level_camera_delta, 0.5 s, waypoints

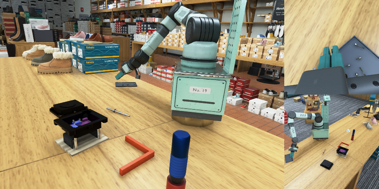R -150 321 1294, -68 67 30, 40 0 92, 6. Camera 389, 1 32 95, 100 -4 0

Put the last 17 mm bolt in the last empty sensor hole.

R399466333486567483499
